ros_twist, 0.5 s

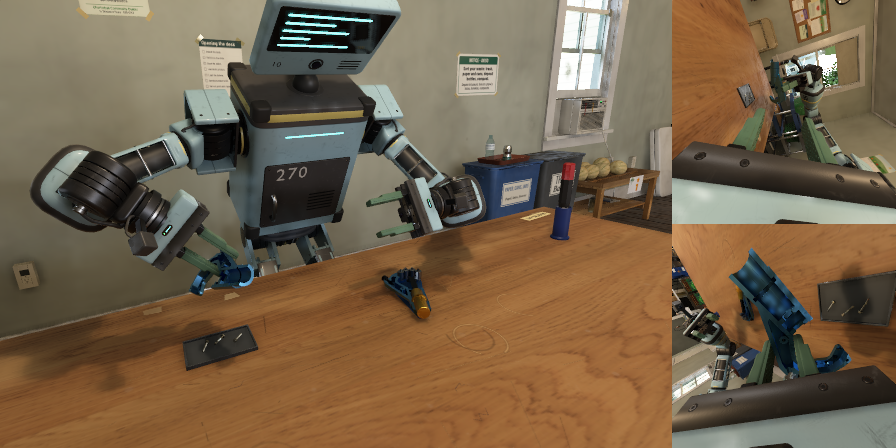R 511 -337 909, 0 71 -71, -4 -70 -71, 27. L 533 -45 936, 0 -100 -3, -50 -3 87, 52. Base. Camera 1115 -438 1143, -85 44 -29, 47 88 -5

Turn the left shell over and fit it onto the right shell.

right_twist: {linear: {x: -0.044, y: 0.217, z: 0.041}, angular: {x: 0.70, y: -0.04, z: 0.02}}
right_gripper: {position: 0.000}
left_twist: {linear: {x: 0.000, y: -0.001, z: 0.003}, angular: {x: -0.05, y: 0.00, z: 0.00}}
left_gripper: {position: 0.052}
cmd_vel: {linear: {x: 0.000, y: 0.000}, angular: {z: 0.000}}
